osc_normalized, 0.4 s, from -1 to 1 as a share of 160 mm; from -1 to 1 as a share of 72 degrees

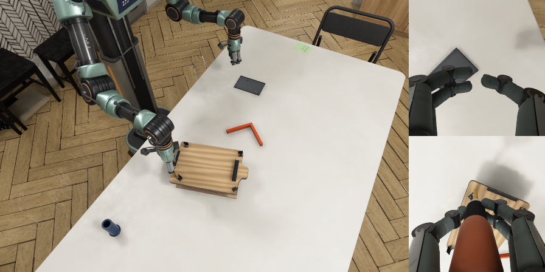R 518 -426 204, -2 2 -100, -70 72 3, 18, tips 0 -22 145, 12 14 146, -12 13 146. L 423 254 135, 0 1 -100, -76 66 1, 11, tips 0 14 130, 12 -14 131, -12 -14 131. Base. Camera 909 -742 1088, -32 45 -83, 85 52 -5

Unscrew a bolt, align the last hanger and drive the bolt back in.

[0.003, 0.001, 0.014, 0.000, 0.000, 0.000, 0.94, 0.000, 0.000, 0.000, 0.000, 0.000, 0.000, 0.000, 0.000, 0.000, 0.000, 0.000, 0.000, 0.000, 0.000, 0.000, 0.83, 0.000, 0.000, 0.000, 0.000, 0.000, 0.000, 0.000, 0.000, 0.000, 0.000, 0.000, 0.000]
